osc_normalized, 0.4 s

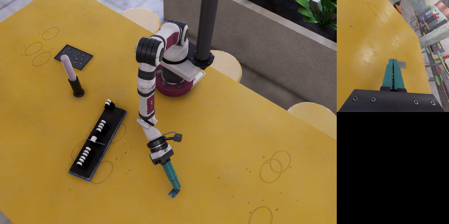R 382 305 820, 34 80 -50, 79 4 61, 1. Camera 673 495 1875, -41 -32 -85, -62 79 0

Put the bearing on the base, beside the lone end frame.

[-0.031, 0.082, 0.011, -0.167, -0.441, 0.492, 1.00]
